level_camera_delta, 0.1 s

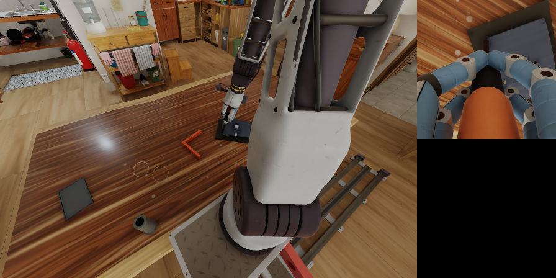R 93 439 511, -13 99 9, 48 -2 88, 0, tips 19 -5 145, 18 8 146, -18 7 146, -18 -6 146. Base. Head -34 50. Camera 1354, 0 77 64, 100 0 0

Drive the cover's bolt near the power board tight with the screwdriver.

R500501499500500500500t498508496i500483492m500484492r500519491
